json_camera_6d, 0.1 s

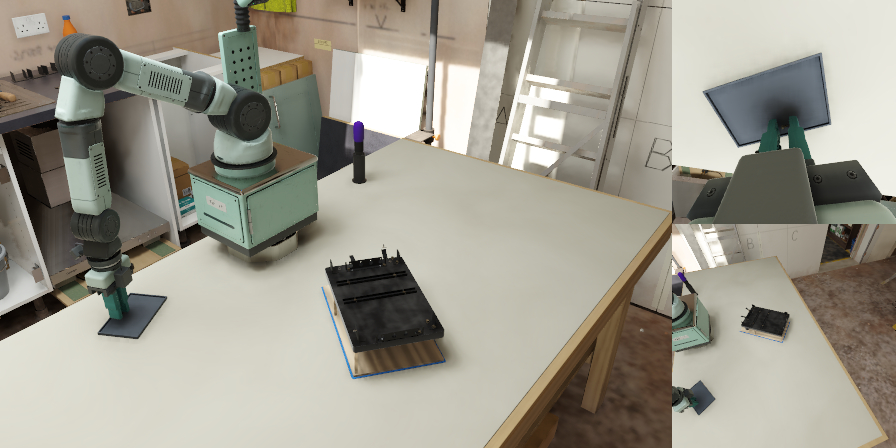R -490 194 1334, 3 87 50, -30 48 -82, 16. Camera 838, -3 -87 -50
{"arm": {"position": [-0.490, 0.194, 1.334], "rotation": [0.955, 0.120, -0.272, -0.296, 0.483, -0.824], "gripper": 0.016}}

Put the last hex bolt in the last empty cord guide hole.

{"arm": {"position": [-0.490, 0.197, 1.336], "rotation": [0.955, 0.120, -0.272, -0.296, 0.482, -0.824], "gripper": 0.016}}
